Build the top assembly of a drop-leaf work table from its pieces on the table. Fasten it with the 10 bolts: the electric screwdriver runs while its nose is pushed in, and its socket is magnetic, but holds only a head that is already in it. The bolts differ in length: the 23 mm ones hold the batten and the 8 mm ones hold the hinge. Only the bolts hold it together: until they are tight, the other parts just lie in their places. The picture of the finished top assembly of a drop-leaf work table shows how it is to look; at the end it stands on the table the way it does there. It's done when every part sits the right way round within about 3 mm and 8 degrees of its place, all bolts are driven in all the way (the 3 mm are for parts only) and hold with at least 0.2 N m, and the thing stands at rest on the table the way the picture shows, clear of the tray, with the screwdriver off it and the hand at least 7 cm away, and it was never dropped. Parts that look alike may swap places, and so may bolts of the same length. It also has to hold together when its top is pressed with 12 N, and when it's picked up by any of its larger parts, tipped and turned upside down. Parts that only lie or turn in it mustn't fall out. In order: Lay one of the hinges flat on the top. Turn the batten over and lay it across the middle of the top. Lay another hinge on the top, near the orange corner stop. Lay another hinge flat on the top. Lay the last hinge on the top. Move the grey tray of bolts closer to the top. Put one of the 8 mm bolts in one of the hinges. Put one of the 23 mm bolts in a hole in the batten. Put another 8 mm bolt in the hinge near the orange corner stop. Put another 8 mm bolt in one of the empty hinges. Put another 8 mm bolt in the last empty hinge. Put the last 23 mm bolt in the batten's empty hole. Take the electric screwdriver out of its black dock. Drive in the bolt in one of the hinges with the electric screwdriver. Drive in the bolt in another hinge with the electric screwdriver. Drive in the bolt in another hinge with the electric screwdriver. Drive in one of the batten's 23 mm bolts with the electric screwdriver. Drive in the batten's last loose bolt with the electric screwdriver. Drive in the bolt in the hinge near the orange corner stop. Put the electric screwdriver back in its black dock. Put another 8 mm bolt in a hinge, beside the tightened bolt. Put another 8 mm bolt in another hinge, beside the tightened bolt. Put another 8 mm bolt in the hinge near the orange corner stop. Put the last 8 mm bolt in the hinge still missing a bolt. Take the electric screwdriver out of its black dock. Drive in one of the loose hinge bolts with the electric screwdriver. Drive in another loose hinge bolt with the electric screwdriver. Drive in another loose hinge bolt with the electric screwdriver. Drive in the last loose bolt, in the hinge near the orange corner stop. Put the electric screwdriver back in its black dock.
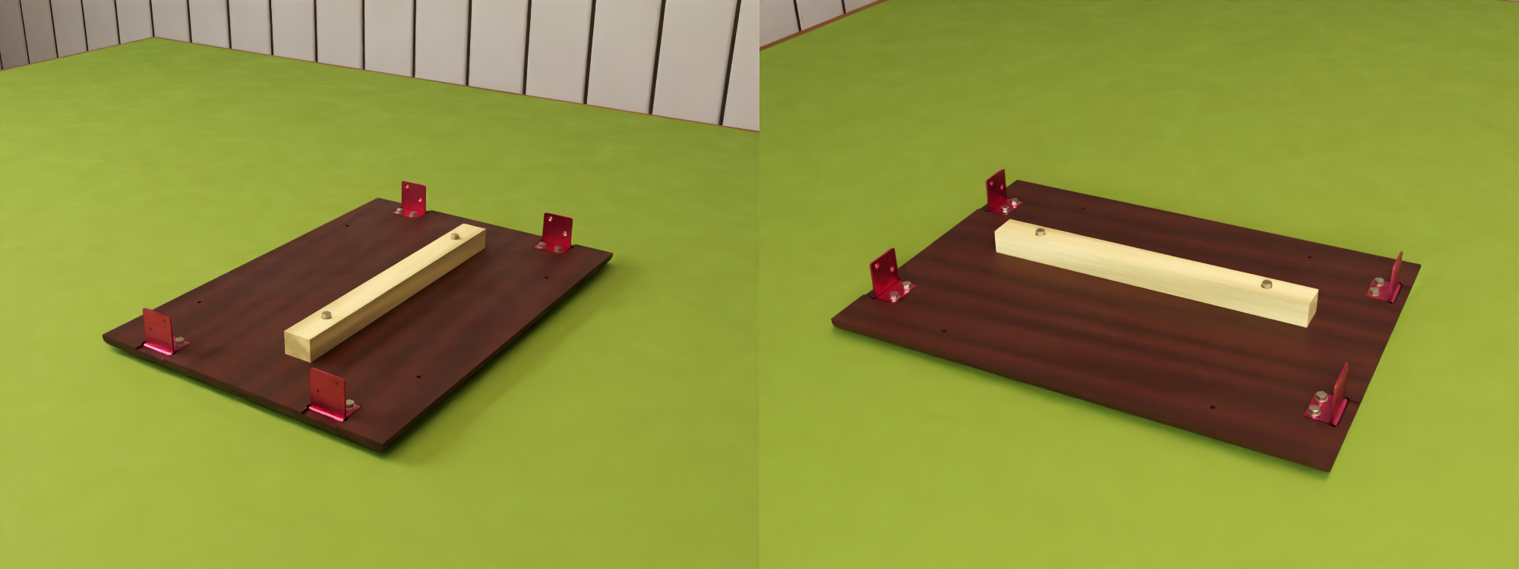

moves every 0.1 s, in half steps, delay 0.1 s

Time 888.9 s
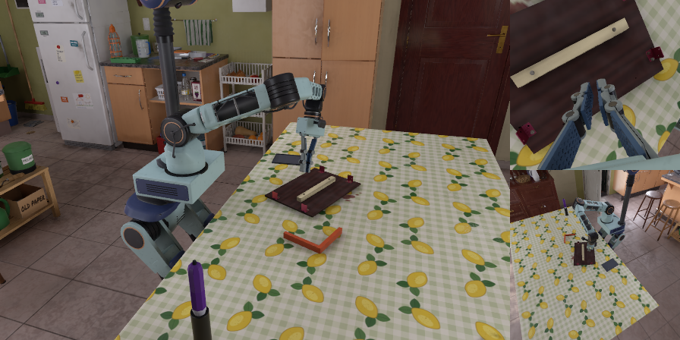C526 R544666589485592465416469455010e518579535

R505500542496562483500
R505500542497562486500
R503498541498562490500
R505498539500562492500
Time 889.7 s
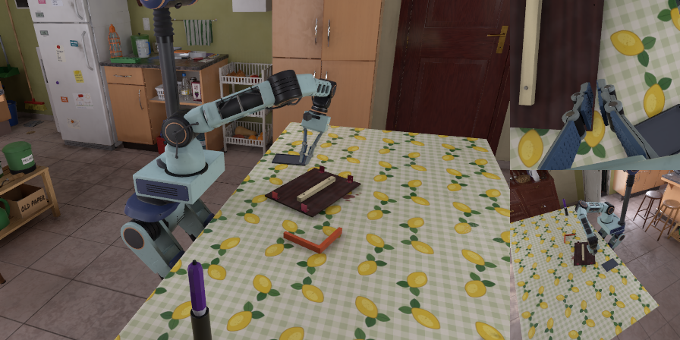C526 R545665607471594481413482545010e521580547

R505502539500564506500
R505502542500564508500
R506502544502564513500
R505502542502562515500
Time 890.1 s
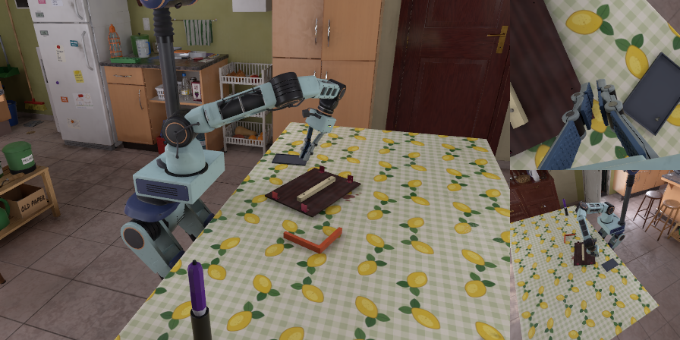C526 R546665617461592498445479581010e522582550

R506502544501562520500
R505504545500560524500
R505506545500558530500e515554498
R505506548500556533500e518578492
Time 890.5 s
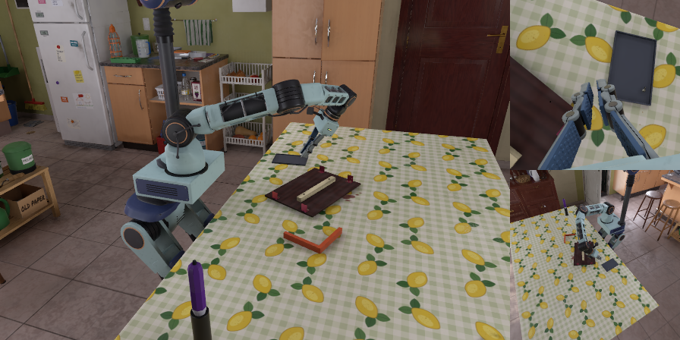C526 R548666627450585519491474596010e524587551

R505506551499554537500e517584499
R504508555496550540500e512586511
R503510559496546543500e508590524
R504514561495542544500e503590535
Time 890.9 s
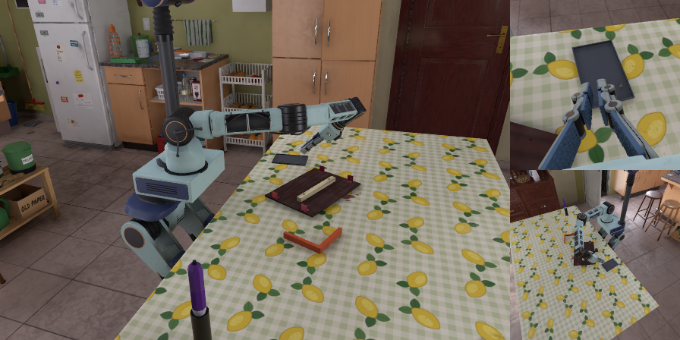C526 R549667638439569539536480591010e527605552

R503514559493536543500
R504516552494528536500e495560547
R502520537497520524500
R501528517499510513500
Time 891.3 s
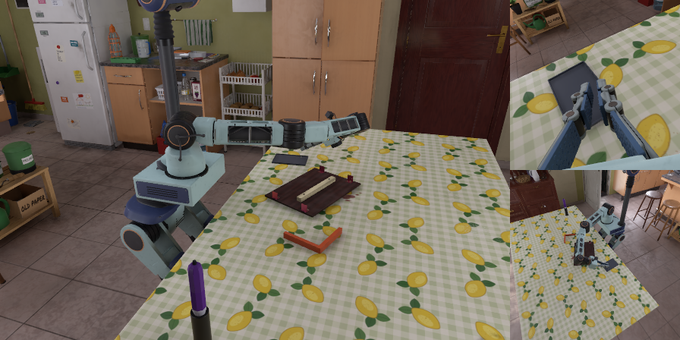C526 R550670650432551553561498579010e528621561

R500520503e495522509
R501508499
hold
hold
